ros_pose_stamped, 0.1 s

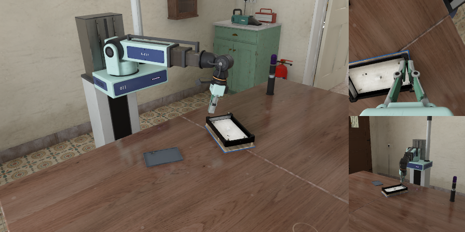R 538 178 89, -13 -19 -97, -83 56 0, 5. Base. Camera 1396 -670 658, -72 53 -44, 61 79 -5
pose: {position: {x: 0.5382, y: 0.1783, z: 0.0888}, orientation: {x: 0.468, y: -0.876, z: 0.055, w: 0.105}}
gripper: {position: 0.0051}
base: {forward: 0.0000, left: 0.0000, turn_left: 0.000}

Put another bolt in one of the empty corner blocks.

pose: {position: {x: 0.5391, y: 0.1787, z: 0.0798}, orientation: {x: 0.468, y: -0.876, z: 0.055, w: 0.104}}
gripper: {position: 0.0000}
base: {forward: 0.0000, left: -0.0001, turn_left: 0.000}
